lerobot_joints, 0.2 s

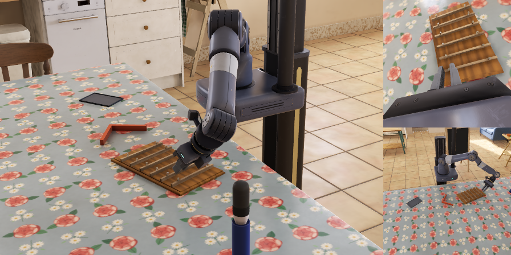R joints -58 77 39 -31 94 136, 448 398 66, 21 -64 -74, -95 -31 0, 16. Torso joints 499. Base. Camera 1001 1652 773, -39 -83 -40, -90 44 -3
{"j1.pos": -57.5, "j2.pos": 76.8, "j3.pos": 38.9, "j4.pos": -30.9, "j5.pos": 93.5, "j6.pos": 135.9, "grip.pos": 14, "t1.pos": 499.0, "forward.pos": 0.0, "left.pos": 0.0, "turn_left.pos": 0.0}

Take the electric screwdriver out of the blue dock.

{"j1.pos": -57.5, "j2.pos": 76.9, "j3.pos": 38.8, "j4.pos": -31.0, "j5.pos": 93.6, "j6.pos": 135.9, "grip.pos": 14, "t1.pos": 499.0, "forward.pos": 0.0, "left.pos": 0.0, "turn_left.pos": 0.0}
